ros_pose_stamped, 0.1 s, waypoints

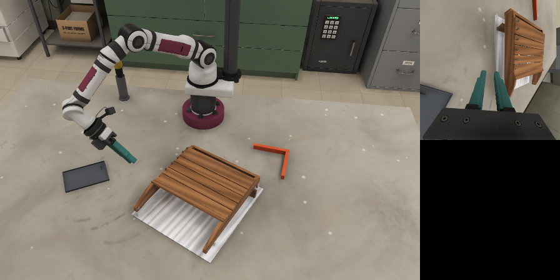R 362 -189 94, 4 63 -77, 46 67 58, 18. Camera 1177 185 997, -72 -10 -69, -13 99 0
pose: {position: {x: 0.3619, y: -0.1892, z: 0.0942}, orientation: {x: -0.229, y: -0.913, z: -0.332, w: 0.062}}
gripper: {position: 0.0183}

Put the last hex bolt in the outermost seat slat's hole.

pose: {position: {x: 0.3435, y: -0.2501, z: 0.0732}, orientation: {x: -0.003, y: -0.982, z: -0.188, w: 0.010}}
